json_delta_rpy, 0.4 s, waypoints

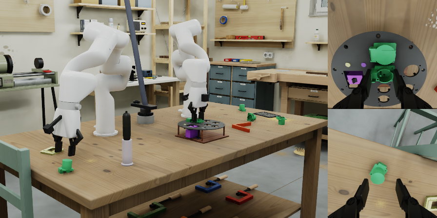R 422 -775 88, -3 -12 -99, -96 -28 6, 58. L 405 -5 100, -1 0 -100, 0 100 0, 46. Camera 1681 -1496 498, -70 69 -18, 70 72 0

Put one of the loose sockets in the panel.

{"right": {"position": {"x": 0.1, "y": 0.0, "z": 0.0}}, "left": {"position": {"x": 0.6, "y": -0.9, "z": -6.6}, "rotation": {"roll": 0.0, "pitch": -0.1, "yaw": 0.0}, "grip": 0.41}}
